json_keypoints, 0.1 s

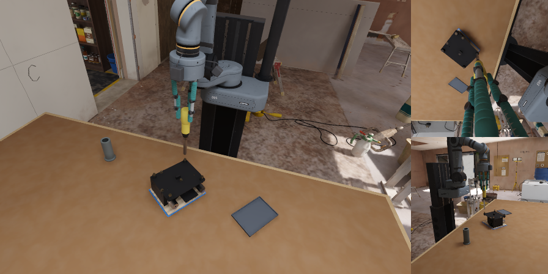R 420 -68 304, 1 0 -100, -62 -79 -1, 34. Base. Camera 998 124 704, -76 -16 -63, -26 96 8
{"arm": {"points": [418.7, -67.7, 423.9, 436.9, -46.3, 304.1, 403.5, -89.0, 303.6]}, "base": [0.0, 0.0, 0.000]}

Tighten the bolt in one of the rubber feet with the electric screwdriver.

{"arm": {"points": [418.6, -67.2, 419.0, 426.2, -59.1, 299.1, 414.0, -75.0, 298.9]}, "base": [0.0, -0.2, 0.000]}
